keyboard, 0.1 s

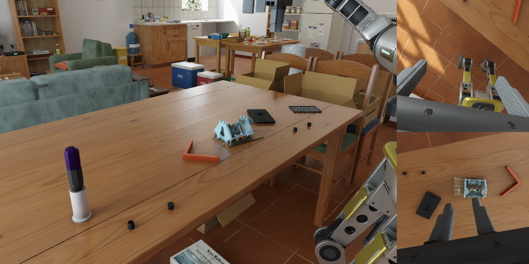R 269 77 1124, 0 100 0, -66 0 -75, 30. L 114 4 668, -1 100 0, 36 1 93, 110. Base. Camera 520, 0 38 92, 100 -1 0

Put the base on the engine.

R> d4 w2 L> a1 w5 B 21 -1 -3.3
